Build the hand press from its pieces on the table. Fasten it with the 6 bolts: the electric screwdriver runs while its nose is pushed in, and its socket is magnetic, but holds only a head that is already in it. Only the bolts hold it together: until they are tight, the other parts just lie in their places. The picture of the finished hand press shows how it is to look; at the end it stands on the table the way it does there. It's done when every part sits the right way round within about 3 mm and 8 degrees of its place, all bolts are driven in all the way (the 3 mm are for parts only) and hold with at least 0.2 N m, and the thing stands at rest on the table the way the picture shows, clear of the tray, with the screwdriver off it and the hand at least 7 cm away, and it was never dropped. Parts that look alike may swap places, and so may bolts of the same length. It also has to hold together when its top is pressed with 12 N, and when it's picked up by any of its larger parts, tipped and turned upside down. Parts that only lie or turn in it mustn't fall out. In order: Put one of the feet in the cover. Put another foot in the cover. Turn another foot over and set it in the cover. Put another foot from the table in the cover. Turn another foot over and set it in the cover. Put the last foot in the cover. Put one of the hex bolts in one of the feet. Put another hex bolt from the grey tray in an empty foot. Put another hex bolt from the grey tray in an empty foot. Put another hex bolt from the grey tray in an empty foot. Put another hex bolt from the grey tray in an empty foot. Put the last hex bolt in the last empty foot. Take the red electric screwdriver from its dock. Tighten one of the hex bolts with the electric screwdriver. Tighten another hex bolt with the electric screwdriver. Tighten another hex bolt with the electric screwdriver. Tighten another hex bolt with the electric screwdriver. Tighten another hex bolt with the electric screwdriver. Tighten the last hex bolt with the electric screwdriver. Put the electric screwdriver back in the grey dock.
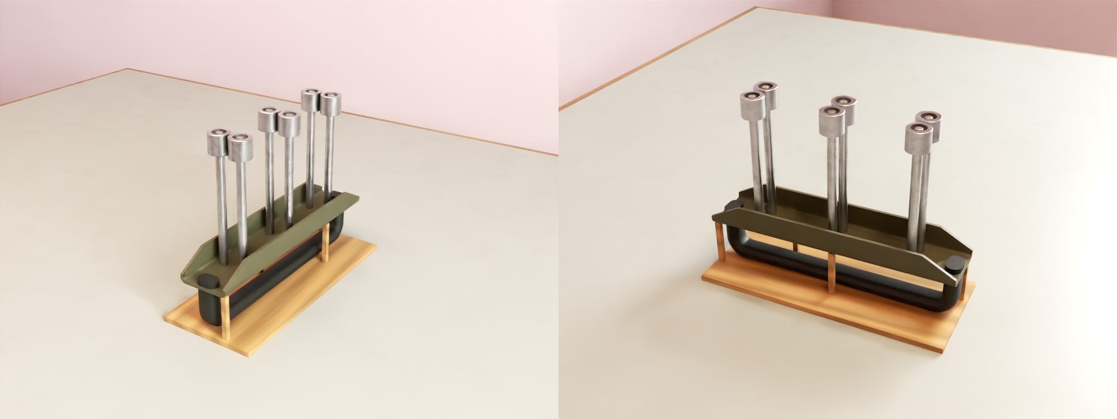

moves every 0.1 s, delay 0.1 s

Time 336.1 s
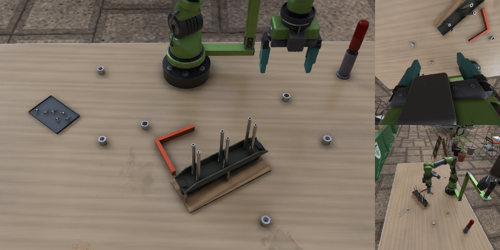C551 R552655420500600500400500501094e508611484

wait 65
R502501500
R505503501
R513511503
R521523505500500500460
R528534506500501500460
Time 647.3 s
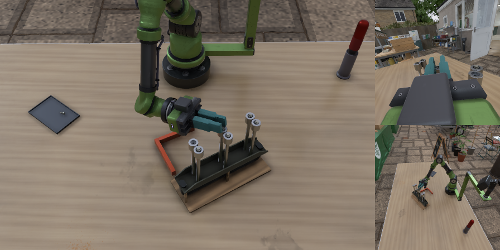C551 R516682400586482452451496413014e476623462

hold
hold
hold
hold
hold
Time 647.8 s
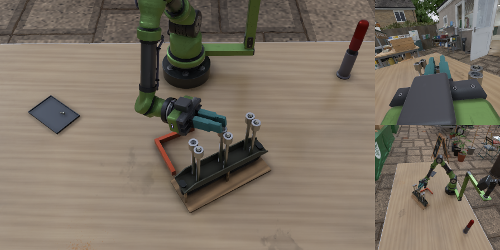C551 R516682400586482452451496413014e476623462

hold
hold
R500498500
R501496501
R501494501
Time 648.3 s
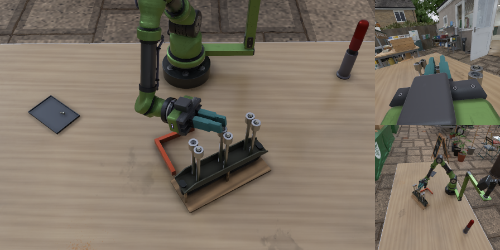C551 R516681400586482452451496413014e476622462

R498494502
R490496506501500501500
R480500511502500504500
R467508517506500511500
R458514521511500519500
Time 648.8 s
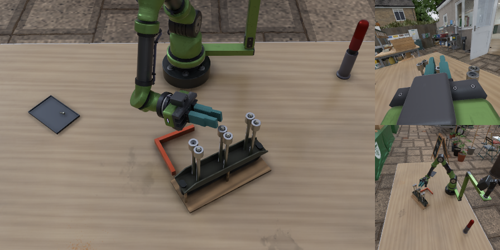C551 R510680404587487452451496413014e475619468

R456517523516500525500
R455517522518500530500
R454518520519500533500
R453520519520500534500
R453522520520500534500
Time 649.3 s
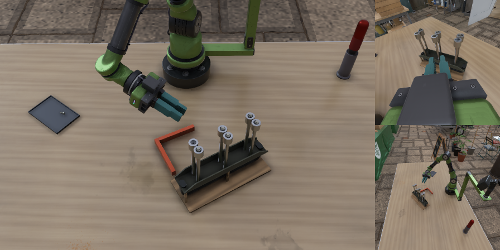C551 R484691416575551458452499412014e481611483

R453523521520499534500
R452523521519499534500
R451523521518498533500
R451522523516498530500
R451521525513498525500
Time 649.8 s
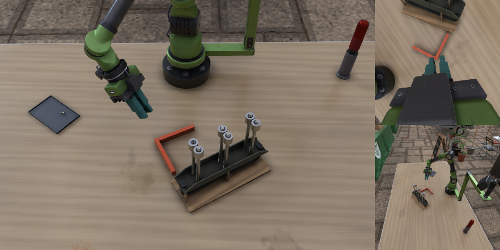C551 R460701427536592482454500411014e485609486

R452520525508497515500
R453519524504497507500
R453518523501497503500
R453517522500497501500
R453517523500497500500
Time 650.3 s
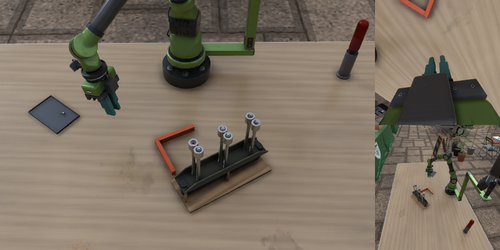C551 R435711440518598492459500409014e478613477

R454517523500497500500
R453517521500497501500
R454518519500498501500
R460519517
R468519514500499501500
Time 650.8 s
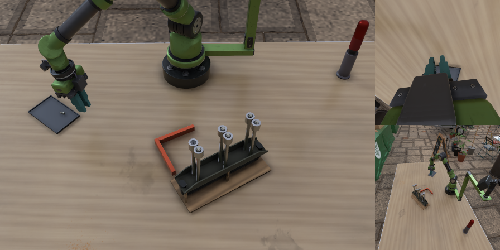C551 R410721451519598493463500407014e461623469

R477518510
R485515507
R492509504
R496504501
hold
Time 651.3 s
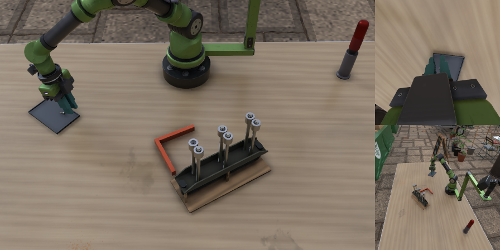C551 R401728455518598493464500407014e454629468

hold
hold
hold
hold
hold
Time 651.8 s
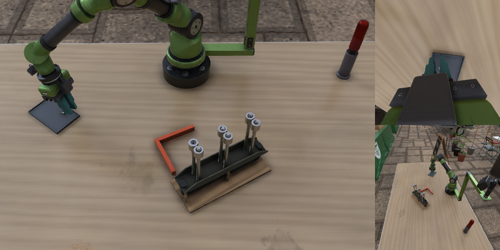C551 R400728455518598493464500407014e454629468

hold
hold
hold
hold
hold
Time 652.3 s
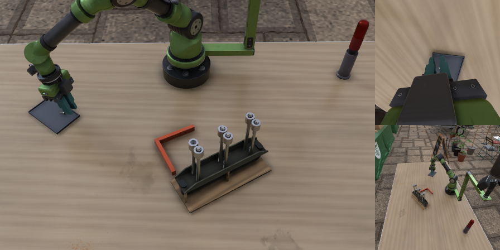C551 R400728455518598493464500407014e454629468

hold
R499500501
R494503503500500501500
R488507505501501502500
R487510505502501503500
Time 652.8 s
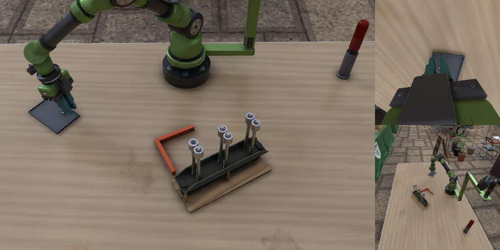C551 R399729456517598493464500407014e453630467

R490512504502500504500
R494511502502500505500
R498510501501501504500
R499508500501501504500
R499506500502500504500
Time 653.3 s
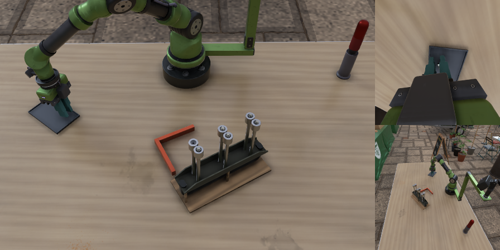C551 R395735457510599496462500407014e452632465

R499504499502500504500
R500504499501501504500
R500503500501501503500
R500503500
hold
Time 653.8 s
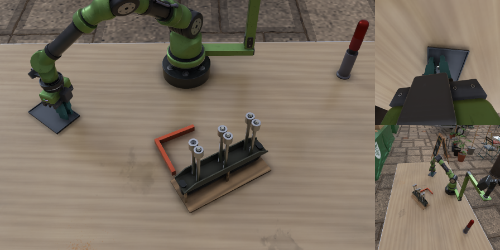C551 R394737457503600499462500408014e454632463

R500503500500500499486
hold
hold
R500503500500500500500
hold
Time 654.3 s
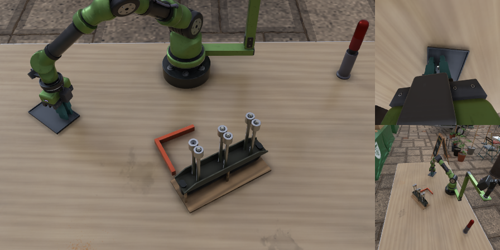C551 R394737457503600498462500408008e454632463

hold
R501503500
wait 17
R502500500
R503496499
R509486495
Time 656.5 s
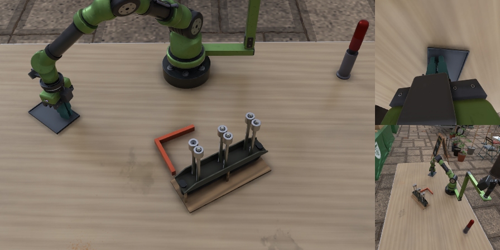C551 R395735456504600499462500408008e455632463

R517476490499500499500
R527472483498500496500
R535471477497500492500
R542473473496500488500
R545474472494500485500
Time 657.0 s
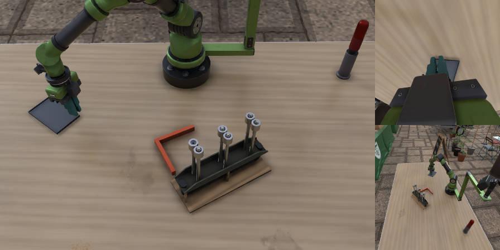C551 R410722447513599494462500408008e466623467

R546474472492500482500
R545472471490500480500
R545472470490500480500
R547473469490500480500
R548475469489500480500
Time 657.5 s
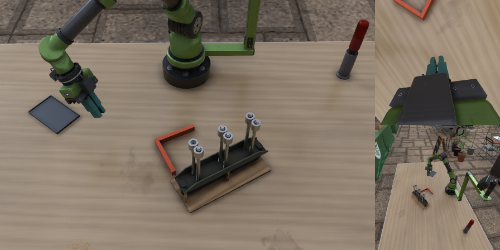C551 R435708432545587479461498408008e469618473

R548477469489500479500
R547476469489500479500
R547474469488500480500
R545473469488501480500
R543473469488501480500
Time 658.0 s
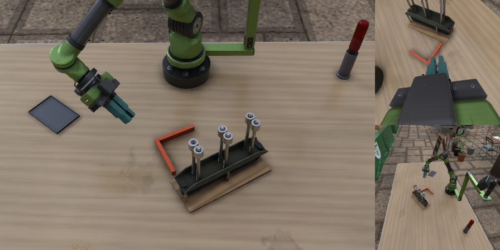C551 R460694415572559464460494409008e470616475

R544473470488501480500
R546474471488501480500
R546477471489501482500
R545479470490501485500
R542481471492501489500
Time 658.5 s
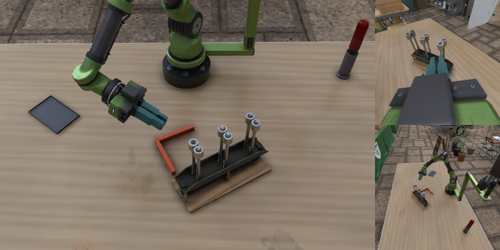C551 R485681400586524455456490411008e471617473

R537484473495501493500
R529492479498501496500
R520501486499501498500
R512505492
R505504496
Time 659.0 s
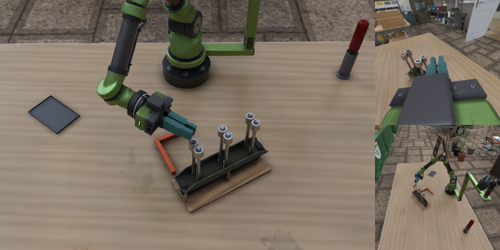C551 R499679390587516453454489412008e474618470

hold
hold
R500500500
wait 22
R500502500
R500504500
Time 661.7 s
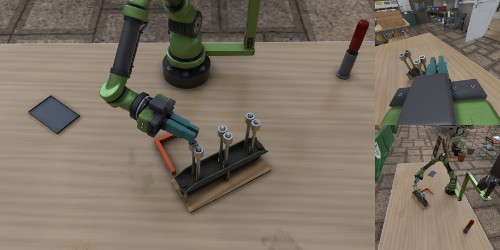C551 R499679390587516453454489412008e474618469

R500505500
R500504500
R500503500
R501502501
hold
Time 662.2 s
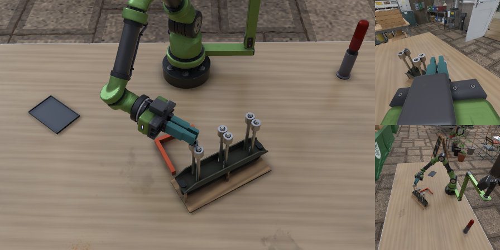C551 R499681390587516453454489412008e474619468

R500500501
R499500501
hold
R499501500
R499501499
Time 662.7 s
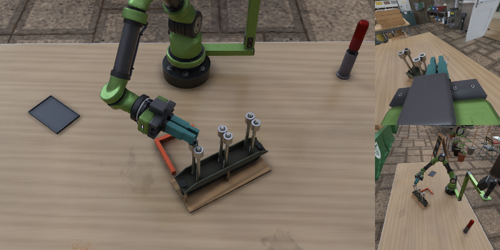C551 R499681390587516453454489412008e474619468

R499501499
R499502501
hold
hold
hold
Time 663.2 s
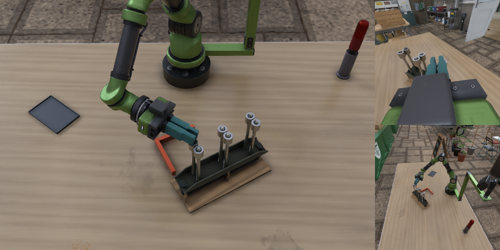C551 R499682390587515453454489412008e474619468

hold
hold
hold
R500502500
R500502500500500501515
R500501501500500501506
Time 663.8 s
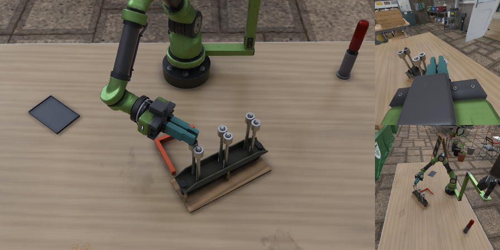C551 R499682390587516453454489412008e474619468

hold
hold
R500500500
hold
hold
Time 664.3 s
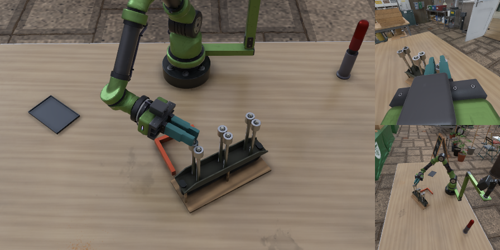C551 R499682390587516453454489412014e474619468

hold
hold
hold
hold
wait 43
R500498500
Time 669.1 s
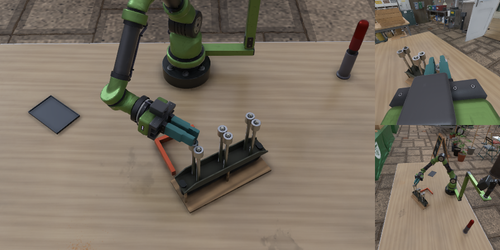C551 R499682390587516453454489412014e474619468

R500496500
R500495500
R500492500
R502486500
R507481503500499500500
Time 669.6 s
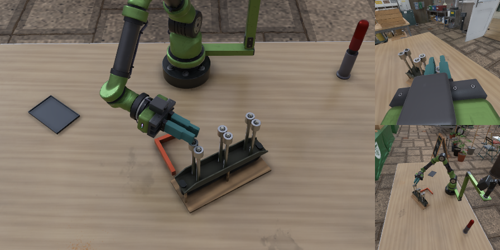C551 R499678390587516453454489412014e475617470

R523479513500497500500
R538482523500495499540
R546489529500492500540
R546495530500489500540
R547498532500486500540
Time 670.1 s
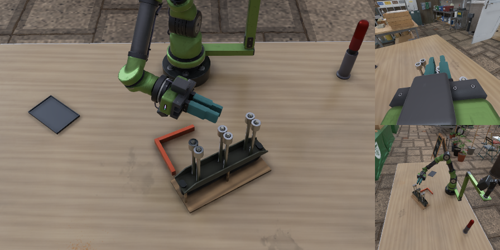C551 R518671402591516463464489407028e483611480

R548498534500483500528
R548498534500482500500
R548499532500482500500
R550500533500482500500
R550501534500481500500
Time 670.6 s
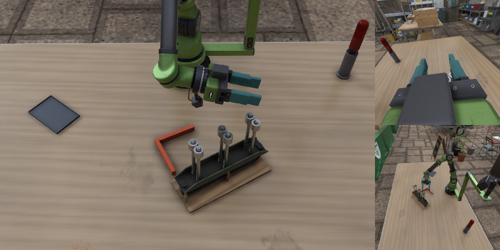C551 R547670422599516497499489401056e488610483

R549502535500481501500
R548502534500482504500
R546503534500483509500
R543503535499483513500
R542503536497483516500
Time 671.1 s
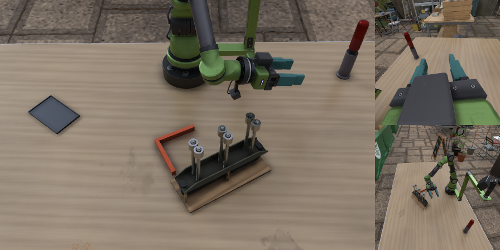C551 R571672441591531529533491406056e494610483

R541502536495484518500
R539502537494484519500
R536502538492484519500
R535502537491484518500
R535502535490485517500
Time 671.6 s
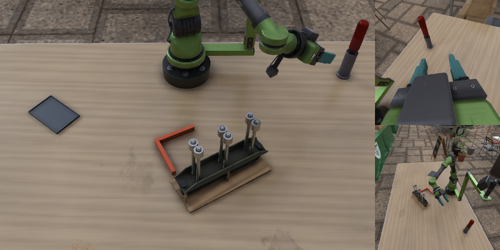C551 R590673459566560545560495420056e502609486

R536503536489485517500
R536504538488485516500
R535504538487486515500
R534503536486488514500
R535503535486490512500
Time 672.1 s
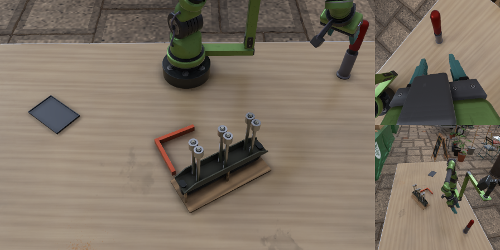C551 R609674479532585541580499439056e518614483

R535504534488492510500
R532505531491495507500
R528507527493497504500e531518503
R521509520
R515509514499500500500e514512496
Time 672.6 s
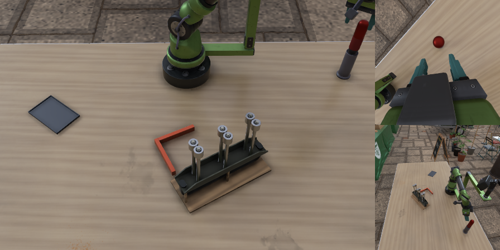C551 R624678494518594529585500447056e537624485

R509506508
R505503503
hold
hold
hold
hold
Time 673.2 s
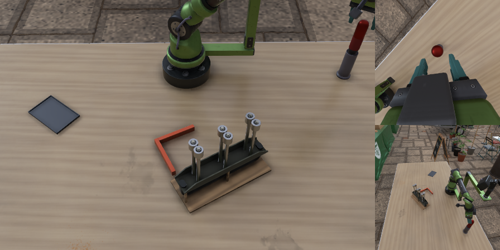C551 R627679496518594529585500447056e539626484

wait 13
R500502501
R503514503
R506527506
R507533508
R506530510
